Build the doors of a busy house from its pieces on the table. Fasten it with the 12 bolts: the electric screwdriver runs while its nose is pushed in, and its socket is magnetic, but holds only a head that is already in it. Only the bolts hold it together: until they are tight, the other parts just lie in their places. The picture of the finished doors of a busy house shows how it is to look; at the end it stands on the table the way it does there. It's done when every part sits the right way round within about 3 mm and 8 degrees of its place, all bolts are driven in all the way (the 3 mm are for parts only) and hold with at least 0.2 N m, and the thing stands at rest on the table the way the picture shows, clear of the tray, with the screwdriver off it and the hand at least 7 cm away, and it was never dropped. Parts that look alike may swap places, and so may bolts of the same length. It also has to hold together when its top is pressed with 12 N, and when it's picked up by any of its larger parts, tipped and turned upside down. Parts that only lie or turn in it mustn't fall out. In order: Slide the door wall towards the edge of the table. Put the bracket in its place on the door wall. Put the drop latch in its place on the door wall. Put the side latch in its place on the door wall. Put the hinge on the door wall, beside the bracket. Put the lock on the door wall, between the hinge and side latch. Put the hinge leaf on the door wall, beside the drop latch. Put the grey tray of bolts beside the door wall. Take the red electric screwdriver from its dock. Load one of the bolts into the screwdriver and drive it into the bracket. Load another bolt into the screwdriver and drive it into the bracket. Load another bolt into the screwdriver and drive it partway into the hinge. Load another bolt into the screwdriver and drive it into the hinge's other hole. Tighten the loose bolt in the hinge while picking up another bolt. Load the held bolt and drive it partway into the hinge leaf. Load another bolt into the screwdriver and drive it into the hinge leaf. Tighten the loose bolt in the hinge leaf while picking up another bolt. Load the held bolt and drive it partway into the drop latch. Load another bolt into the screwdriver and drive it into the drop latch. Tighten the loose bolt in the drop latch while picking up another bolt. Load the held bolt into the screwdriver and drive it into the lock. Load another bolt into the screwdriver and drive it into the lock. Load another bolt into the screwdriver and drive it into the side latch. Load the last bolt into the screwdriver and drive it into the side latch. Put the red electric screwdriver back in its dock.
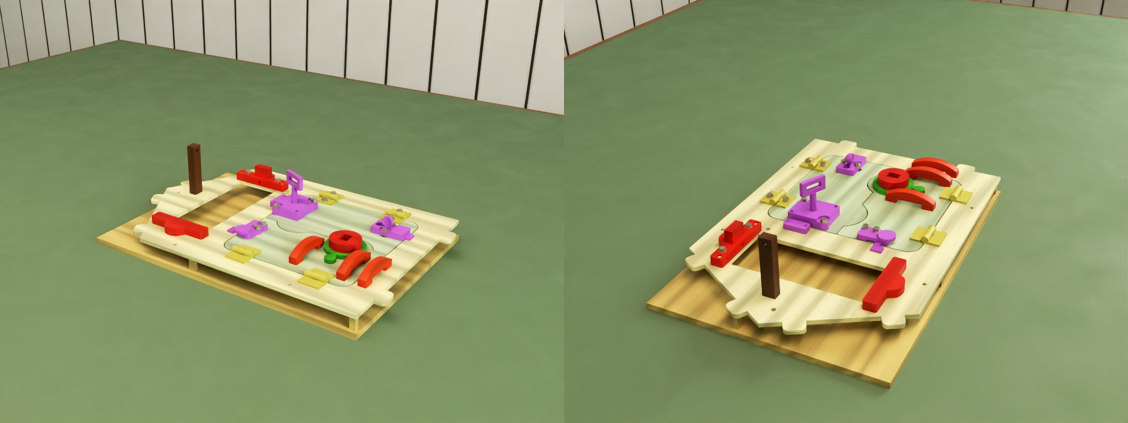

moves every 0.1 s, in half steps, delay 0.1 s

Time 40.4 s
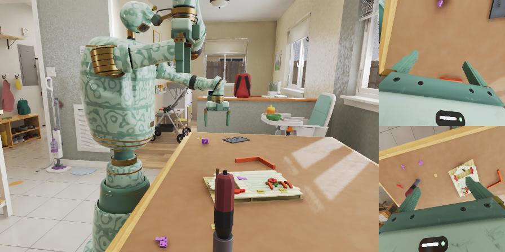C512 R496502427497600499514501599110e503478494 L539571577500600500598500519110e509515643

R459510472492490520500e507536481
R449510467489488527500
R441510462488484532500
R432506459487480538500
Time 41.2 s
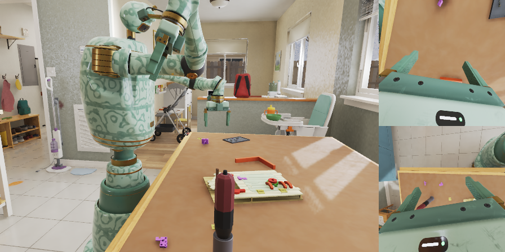C512 R474504414457588481488516598110e504497484 L539571577500600500598500519110e509515643

R420448460491474576500 Le499508498
R428432464494474584500e468602459
R445416472496474592500e458604459
R465400480499478599500e447606456
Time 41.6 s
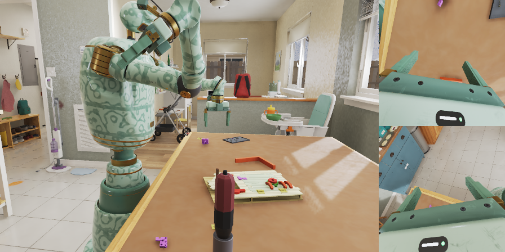C512 R458494405424555465463508593110e500515476 L539571577499600500598501519110e509516643

R490390492501482605500e435606457
R522386504501488613500e422604456
R558388519499492621500e408600456
R596392532493494625500e393594449
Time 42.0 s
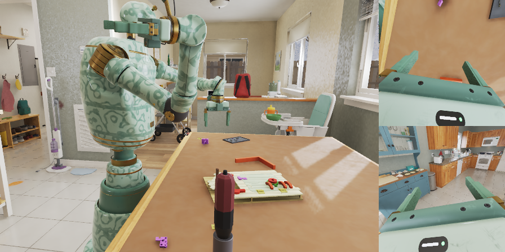C512 R457470404413483453459471586110e483541465 L539571577500600500598500519110e509516643

R638400545479486627500e378578433
R680418567463470628500e364558413
R715460599454454629500e358532400
R738518636447446632500e361506396
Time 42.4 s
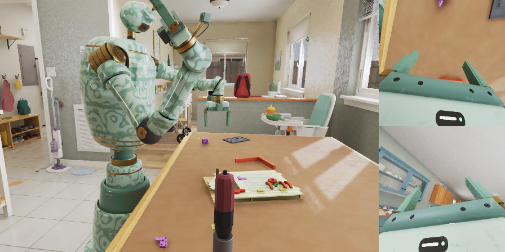C512 R482453412457423453480458588110e464551455 L539571577500600500598500519110e509516643

R736574665443444630500e382476399
R709610668440448619500
R668620654438454604500e455436415
R628620638435458589500
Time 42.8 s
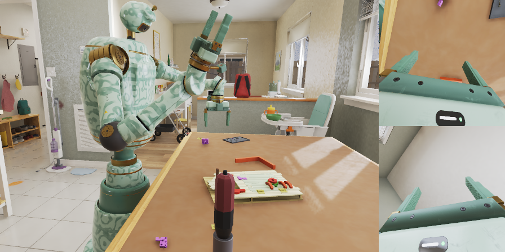C512 R528464442548413488477475594110e442549436 L539571577500600500598500519110e509516643

R593622628436456577500e501428437
R560628626444452567500
R532632630452448561500
R510632633458446559500e537470490
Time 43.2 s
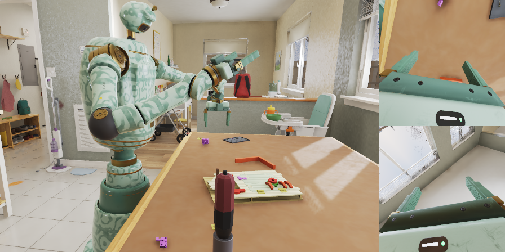C512 R550489470582457538456497590110e442537424 L539571577500600500598500519110e509516643

R490630632462446559500e546478500
R475630620462450559500e549478505
R461630600459456557500e550480507
R453626577455462554500
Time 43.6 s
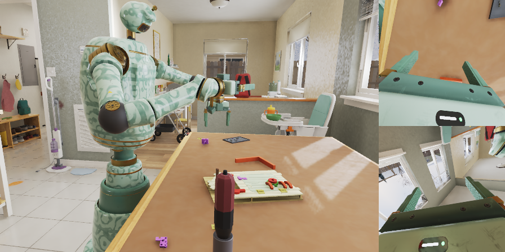C512 R550516496569504572428495569110e450532424 L539571577500600500598500519110e509516643

R449620553451466549500e549478508
R446612531449472546500
R446604510447476543500
R450592490446482538500e541476511
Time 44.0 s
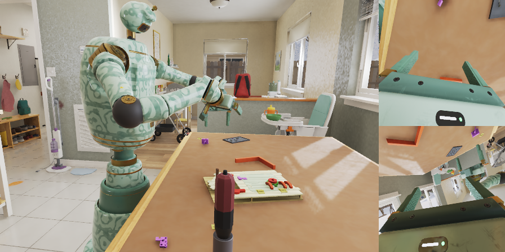C512 R540542509541549577416487553110e459528426 L539571577500600500598500519110e509516643

R454580475447486533500
R461570466450488529500
R468558456451490523500
R474546450451492521500
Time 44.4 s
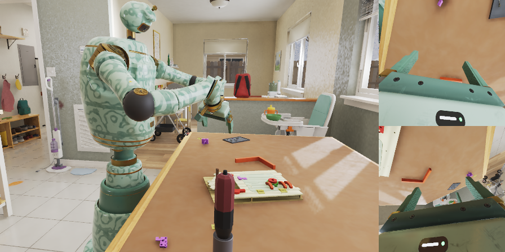C512 R531560505517581556414485549110e466524428 L539571577500600500598500519110e509516643

R480534448455494516500e527480511
R485524450457496512500
R489518452462496508500
R493512454467496508500
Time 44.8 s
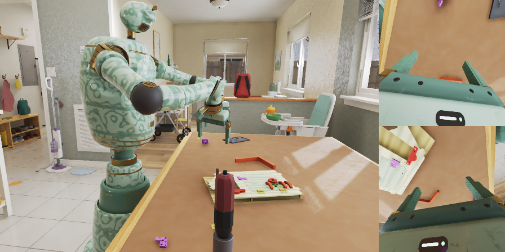C512 R526568494504596527413490549110e471519429 L539571577500600500598500519110e509515643

R495508460472498505500
R497504466476498504500e511494505
R498502475482498502500
R499500484487500502500
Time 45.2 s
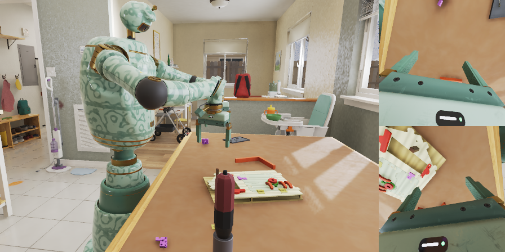C512 R525570486500600507413497549110e474516430 L539571577500600500598500519110e509516643

R499498491
R499498496496500501500
R499500498
hold
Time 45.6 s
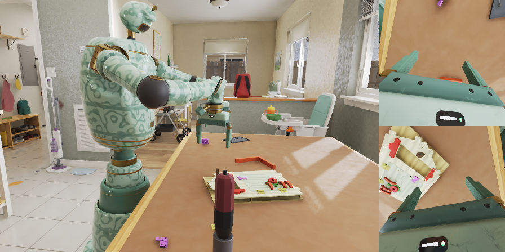C512 R525570483499600500413499549110e475515430 L539571577500600500598500519110e509516643

hold
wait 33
B500499500
B500495500
B499488500
